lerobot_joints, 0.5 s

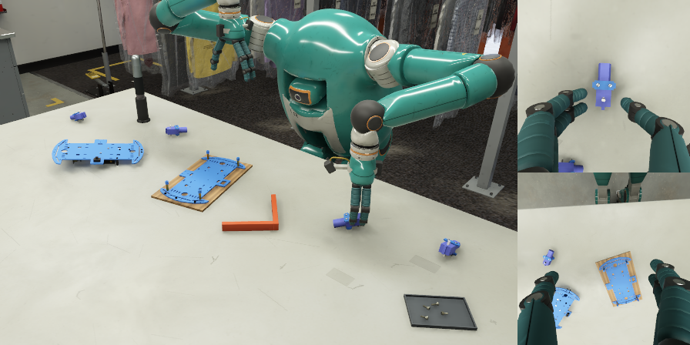R joints 121 59 -46 123 118 -111 9, 356 -108 260, 0 0 -100, 0 100 0, 126, tips 0 -75 146, 12 74 147, -12 74 147. L joints 78 100 -56 113 -84 78 -109, 450 394 45, 0 -1 -100, -82 -58 0, 47, tips 0 33 145, 12 -31 147, -12 -31 147. Torso joints 358. Base. Camera 1277 856 651, -64 -60 -48, -68 73 0
{"right_j1.pos": 120.5, "right_j2.pos": 59.2, "right_j3.pos": -45.7, "right_j4.pos": 122.6, "right_j5.pos": 118.4, "right_j6.pos": -111.0, "right_j7.pos": 8.8, "right_grip.pos": 100, "right_thumb_x.pos": 0.0, "right_thumb_y.pos": -74.9, "right_thumb_z.pos": 145.6, "right_index_x.pos": 11.5, "right_index_y.pos": 73.6, "right_index_z.pos": 146.7, "right_middle_x.pos": -11.5, "right_middle_y.pos": 73.6, "right_middle_z.pos": 146.7, "left_j1.pos": 78.1, "left_j2.pos": 99.9, "left_j3.pos": -55.8, "left_j4.pos": 112.6, "left_j5.pos": -83.8, "left_j6.pos": 77.7, "left_j7.pos": -109.4, "left_grip.pos": 38, "left_thumb_x.pos": 0.0, "left_thumb_y.pos": 32.9, "left_thumb_z.pos": 145.3, "left_index_x.pos": 11.5, "left_index_y.pos": -31.5, "left_index_z.pos": 146.7, "left_middle_x.pos": -11.5, "left_middle_y.pos": -31.5, "left_middle_z.pos": 146.7, "t1.pos": 357.8, "forward.pos": 0.0, "left.pos": 0.0, "turn_left.pos": 0.0}

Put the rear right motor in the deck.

{"right_j1.pos": 120.5, "right_j2.pos": 59.2, "right_j3.pos": -45.7, "right_j4.pos": 122.6, "right_j5.pos": 118.4, "right_j6.pos": -111.0, "right_j7.pos": 8.8, "right_grip.pos": 100, "right_thumb_x.pos": 0.0, "right_thumb_y.pos": -74.9, "right_thumb_z.pos": 145.6, "right_index_x.pos": 11.5, "right_index_y.pos": 73.6, "right_index_z.pos": 146.8, "right_middle_x.pos": -11.5, "right_middle_y.pos": 73.6, "right_middle_z.pos": 146.8, "left_j1.pos": 76.4, "left_j2.pos": 98.7, "left_j3.pos": -56.7, "left_j4.pos": 112.4, "left_j5.pos": -85.7, "left_j6.pos": 75.6, "left_j7.pos": -109.0, "left_grip.pos": 29, "left_thumb_x.pos": 0.0, "left_thumb_y.pos": 27.0, "left_thumb_z.pos": 145.4, "left_index_x.pos": 11.5, "left_index_y.pos": -26.5, "left_index_z.pos": 146.7, "left_middle_x.pos": -11.5, "left_middle_y.pos": -26.5, "left_middle_z.pos": 146.7, "t1.pos": 357.8, "forward.pos": 0.0, "left.pos": 0.0, "turn_left.pos": 0.0}
